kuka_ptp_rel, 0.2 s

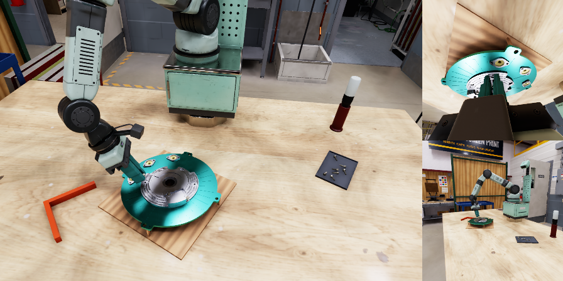R joints 25 56 4 98 26 44 31, 441 -120 79, -10 43 -90, -97 -25 -1, 8. Camera 916 107 600, -78 -6 -62, -11 99 3

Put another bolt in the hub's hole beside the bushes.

PTP_REL {A1 0.09, A2 0.24, A3 0.04, A4 0.04, A5 0.03, A6 -0.25, A7 -0.17}
GRIP(0.2)
